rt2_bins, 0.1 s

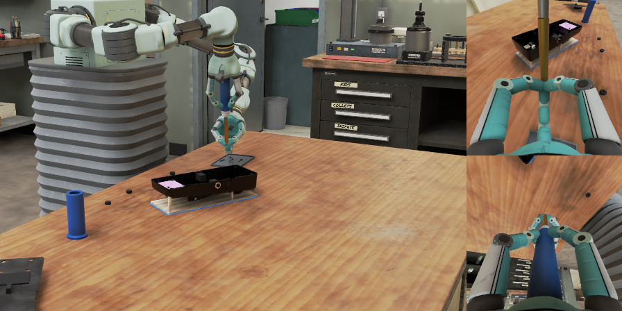R 536 -95 229, -9 25 -96, -98 16 14, 22, tips 0 -17 145, 18 5 146, -16 15 145. L 518 -55 90, 32 -87 -38, -75 -47 46, 0, tips 0 6 133, 7 -4 134, -6 -4 132. Base. Camera 1430 -1774 576, -44 86 -26, 89 46 0

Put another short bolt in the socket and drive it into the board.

0 127 128 128 128 128 128 242 128 128 128 128 128 128 128 128 128 128 128 128 128 128 128 255 128 128 128 128 129 127 128 128 128 128 128 128
